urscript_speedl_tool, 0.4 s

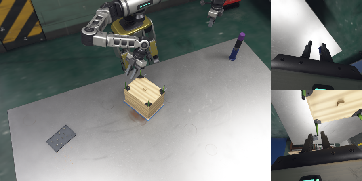R -44 1159 906, -37 84 -39, 74 1 -68, 26. L 463 1092 1262, 0 100 1, 54 -1 84, 30. Base. Camera 2148, -1 82 57, 100 1 0

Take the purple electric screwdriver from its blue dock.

speedl(in_tool([-0.005, -0.004, -0.008, -0.01, 0.09, 0.01]), a=5) # right
rq_move(194) # right
speedl(in_tool([-0.015, 0.008, 0.001, 0.01, -0.03, 0.05]), a=5) # left
rq_move(186) # left
set_base([0.000, 0.000, 0.000])
